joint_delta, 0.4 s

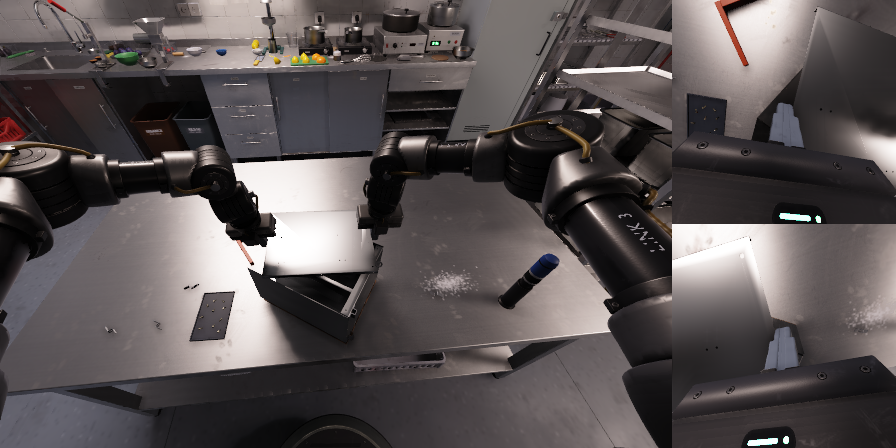R joints 93 11 -112 79 -66 -3 -23, 609 -114 954, 17 0 -98, 4 -100 1, 0. L joints 89 30 -104 97 -66 -15 -21, 584 199 954, 26 -7 -96, 5 -100 8, 0. Torso joints 817. Base. Camera 130 0 1513, 68 0 -73, -1 -100 0

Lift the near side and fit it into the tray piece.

R498496503498503501502500 L499492502494501501501500 B500500500
